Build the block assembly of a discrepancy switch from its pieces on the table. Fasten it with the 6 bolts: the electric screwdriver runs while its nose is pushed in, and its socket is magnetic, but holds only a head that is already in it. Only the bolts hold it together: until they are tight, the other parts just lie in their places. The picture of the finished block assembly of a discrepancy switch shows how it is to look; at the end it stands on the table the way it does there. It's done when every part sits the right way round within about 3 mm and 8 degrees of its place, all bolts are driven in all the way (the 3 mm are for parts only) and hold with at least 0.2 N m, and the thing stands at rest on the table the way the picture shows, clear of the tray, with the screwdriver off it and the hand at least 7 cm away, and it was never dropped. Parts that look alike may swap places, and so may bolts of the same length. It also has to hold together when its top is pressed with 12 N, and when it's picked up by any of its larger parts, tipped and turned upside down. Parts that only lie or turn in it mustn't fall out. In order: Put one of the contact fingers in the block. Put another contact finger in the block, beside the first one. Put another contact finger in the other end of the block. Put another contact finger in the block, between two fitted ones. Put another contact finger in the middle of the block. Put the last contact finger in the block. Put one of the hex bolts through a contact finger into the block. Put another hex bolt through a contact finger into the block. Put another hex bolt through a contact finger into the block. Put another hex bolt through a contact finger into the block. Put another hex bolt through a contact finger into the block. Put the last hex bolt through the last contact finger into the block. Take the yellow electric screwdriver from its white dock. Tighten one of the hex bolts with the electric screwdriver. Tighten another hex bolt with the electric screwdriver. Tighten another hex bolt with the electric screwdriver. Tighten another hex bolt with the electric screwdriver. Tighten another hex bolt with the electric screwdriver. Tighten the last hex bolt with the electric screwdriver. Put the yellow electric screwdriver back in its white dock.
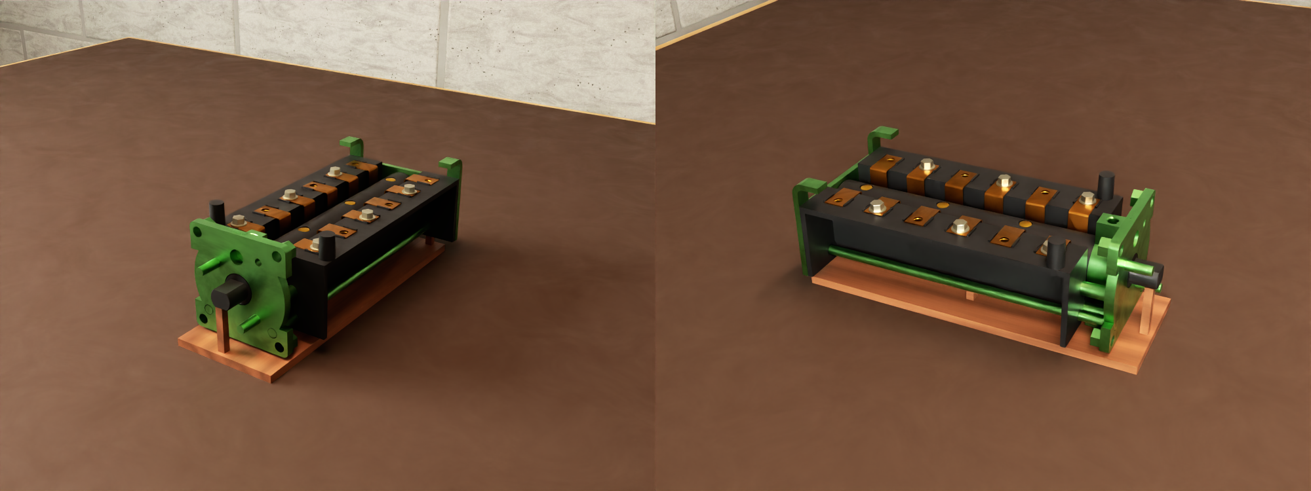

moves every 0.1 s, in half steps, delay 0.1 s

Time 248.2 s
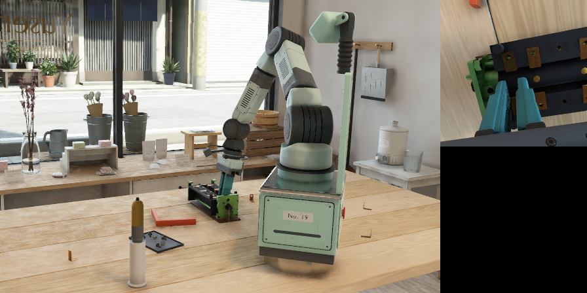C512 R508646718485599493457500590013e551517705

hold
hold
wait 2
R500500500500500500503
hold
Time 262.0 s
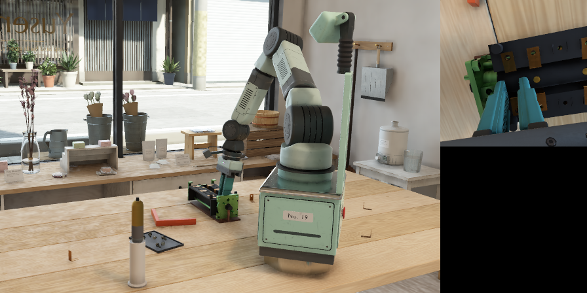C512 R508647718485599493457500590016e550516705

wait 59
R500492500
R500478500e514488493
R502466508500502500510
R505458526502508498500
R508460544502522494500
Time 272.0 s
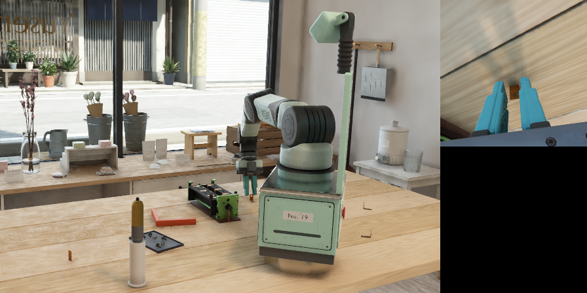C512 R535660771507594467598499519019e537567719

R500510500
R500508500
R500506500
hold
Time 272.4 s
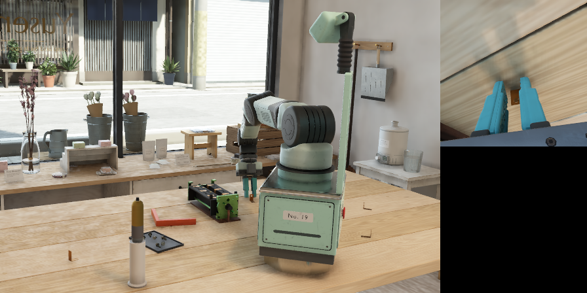C512 R535662771507594467598499518019e537569719

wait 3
R500500500500502500497
hold
R502500500500500500500
R500500500500500500497
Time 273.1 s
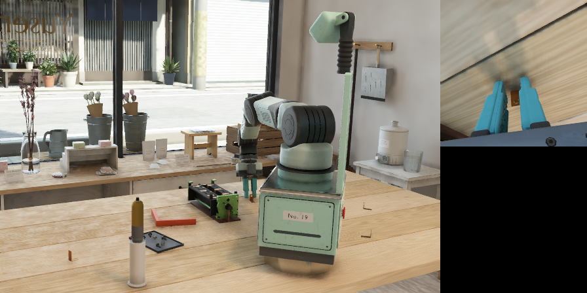C512 R535662771506594466598499517016e537569719

hold
R500500500500500500497
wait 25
R500498500
R500488498
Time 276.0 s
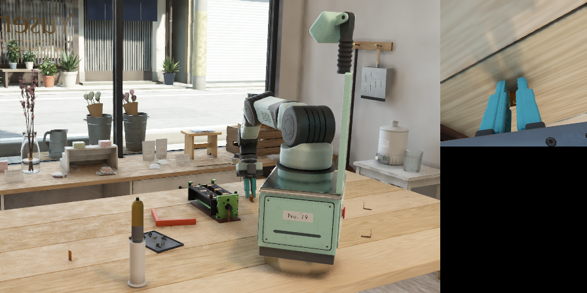C512 R535662771507594466598499517013e537569719

R498474498500498500500
R494460498506490502500
R490450494516482503500
R484446495526470507500
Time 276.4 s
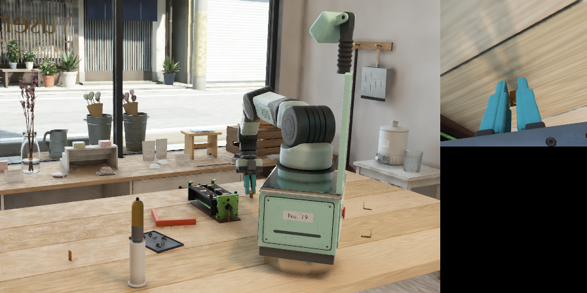C512 R534656771507595470597500522013e533556717

R480448491530460511500
R480452491533456515500
R480452495535454519500
R482456495533454523500
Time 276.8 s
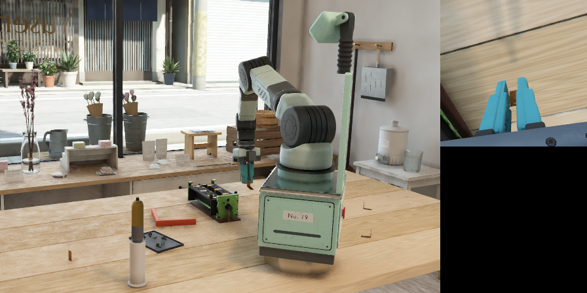C512 R530645769503600495587500550013e532531709

R480456491531454525500
R477458487529454527500
R473462485525454529500
R471468483523454533500
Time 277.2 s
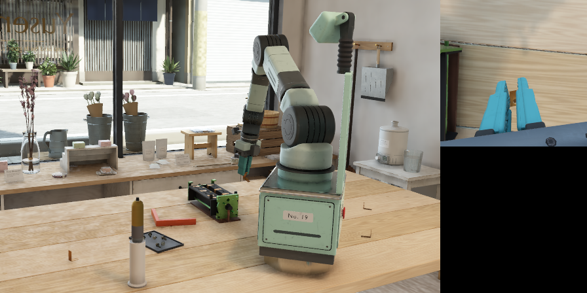C512 R525636767482597515564500577013e549516705

R467476479521454535500
R465484477517452537500
R463490477514452539500
R463494477510452542500
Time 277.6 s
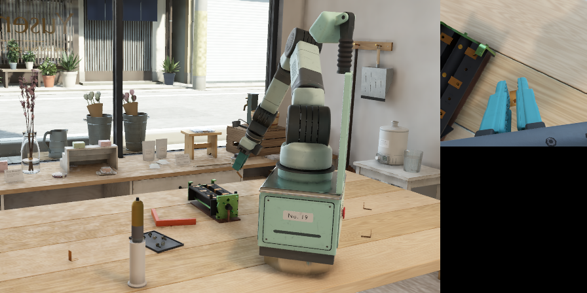C512 R518631762452586517534500594013e577521707

R467496479508454542500
R469496477504454544500
R469496475500452544500
R469498477498454540500e535608523
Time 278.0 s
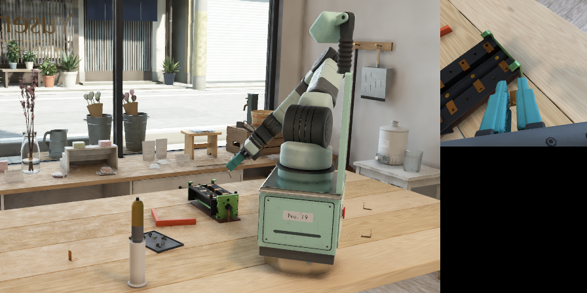C512 R510630757426567500500500600013e595540710

R471502477494456538500
R473506477491460534500
R471510475491464530500
R469514475491474522500
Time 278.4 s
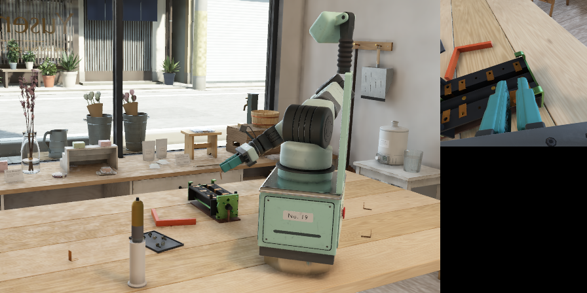C512 R504630752415545472468500595013e594560715

R469518477493482516500
R477518483496490508500
R488518490
R494512496
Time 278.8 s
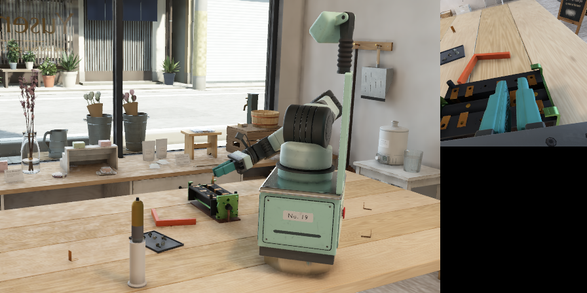C512 R499634748415535460457500590013e589568717

R498506500500500500500
hold
hold
hold
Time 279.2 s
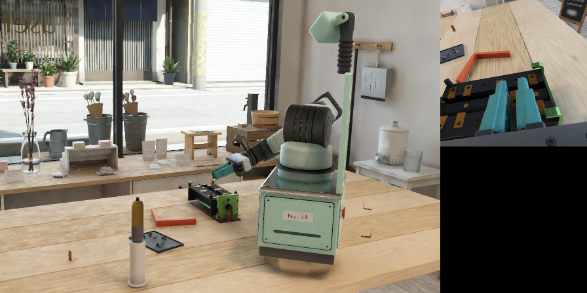C512 R498635748415535460457500590013e589569718

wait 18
R500506500498500502500
R502512500498500506500
R502518500498500506500
R500520502
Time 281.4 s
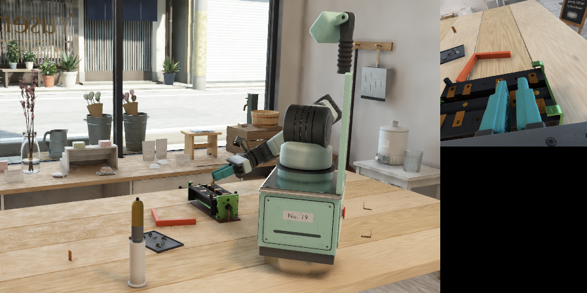C512 R499637748414532460457500590013e589572718

R498518502
R500516500
R500514500
R500512500
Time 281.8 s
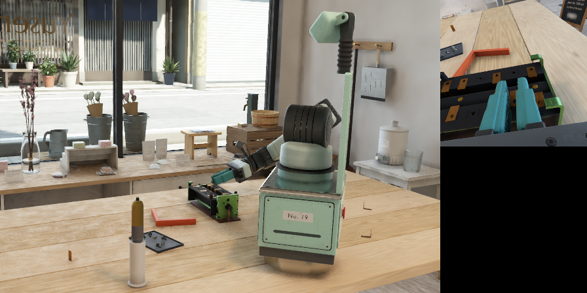C512 R499641748414531459457500590013e588575718

R500510498
R500508498
R500506500
hold
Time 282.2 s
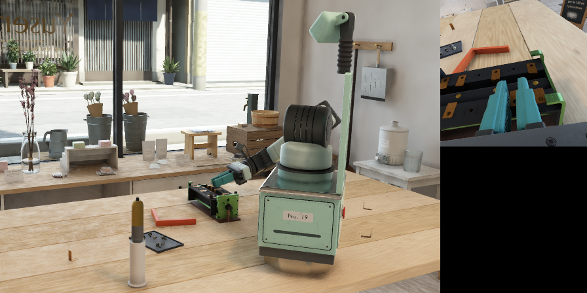C512 R499643748414532459457500590013e588576718

hold
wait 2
R500500500500500500506
hold
hold
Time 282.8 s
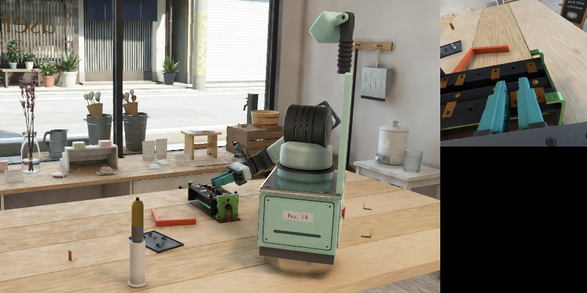C512 R499643748414531459457500590019e588577718

hold
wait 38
R500494500500500500507
R500480500
R510470504500500498500
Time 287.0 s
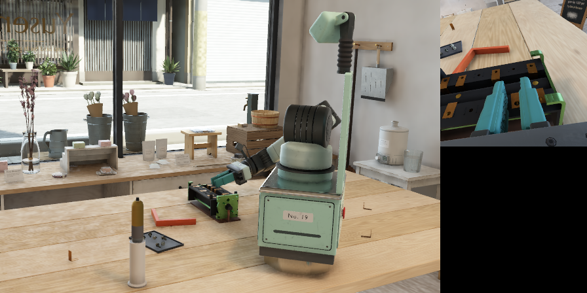C512 R499641748414531459457500590025e588575718

R531466517502500496500
R555466532506502490500
R576466543511508478500e532436489
R586470543515512465500
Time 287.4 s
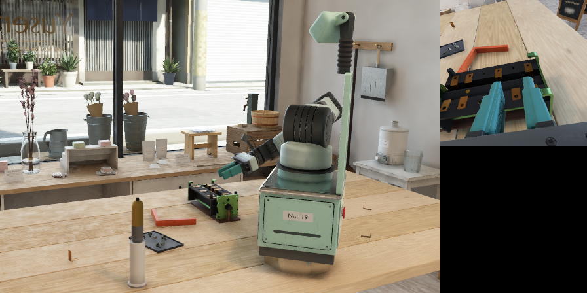C512 R509634753416540463459500591026e592565716

R596476544518516451500
R596486540518518445500
R598494538518522443500
R599500532516522441500
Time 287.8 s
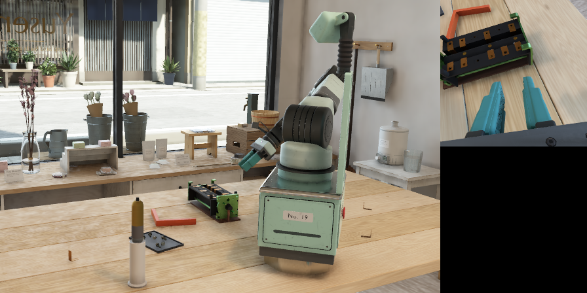C512 R530630762435573481473500596026e594541711

R601502526514522441500e465412475
R603504520512524441500
R605508516508524442500
R607508514506522440500
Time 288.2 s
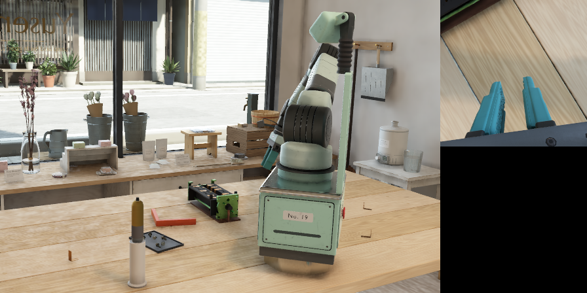C512 R553631767470595497490500600026e584524707

R610510510504522438500
R610510506500524440500e424490507
R610510502498524442500
R610506496496524448500
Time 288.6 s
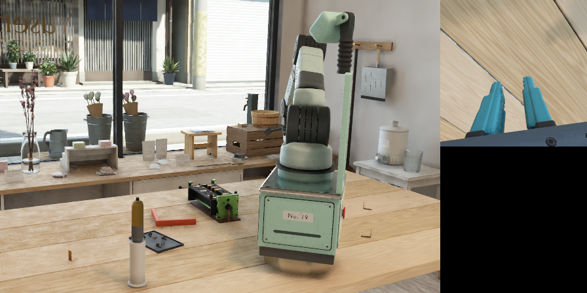C512 R577633769513599499508500600026e568521708

R610504490494524460500
R610508486495522474500e507524514
R609514482495522486500
R601522476498522496500
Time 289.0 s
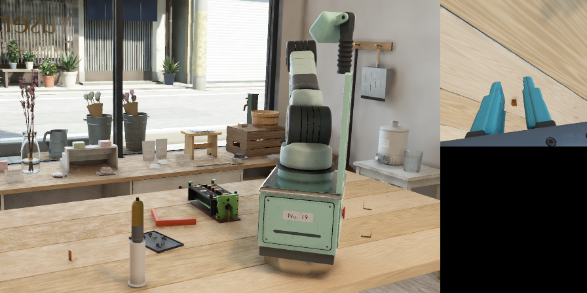C512 R601634766533594492525500597026e568526711

R595528472500522498500
R591538470500520500500
R585544471500518500500e554534506
R579550469500514500500
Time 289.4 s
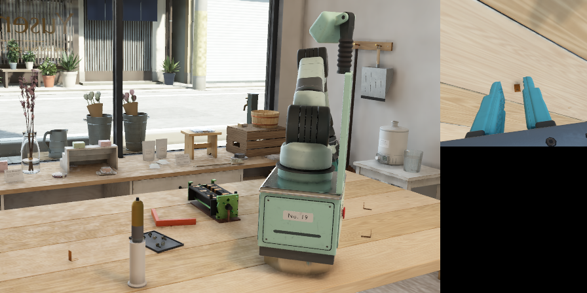C512 R621642760531594487540500592026e579532712

R567548469500508500500
R557542474500506500500
R545536478
R533532483
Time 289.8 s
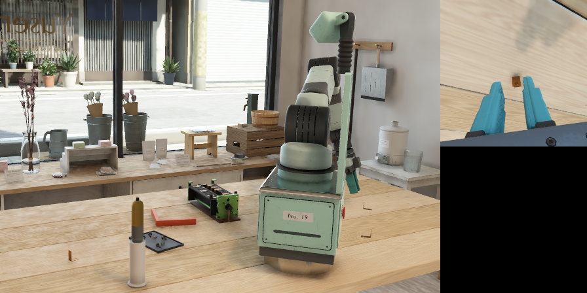C512 R633651754530594485544500590026e587539713

R516526491
R506520498
R500510502
hold
